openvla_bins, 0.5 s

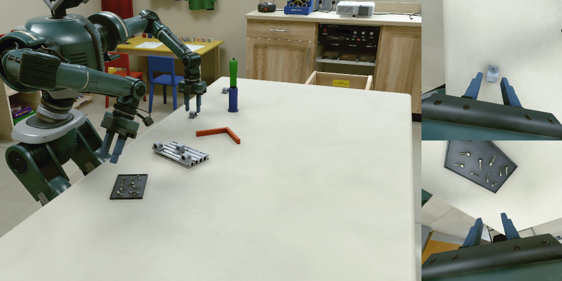R -293 46 1315, -33 94 1, 73 26 -63, 40. L -76 -135 1949, 1 92 40, 93 14 -35, 41. Base. Camera 682, -1 -92 -39

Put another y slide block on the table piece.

128 128 128 128 128 128 94 129 142 135 128 128 128 94 128 128 128
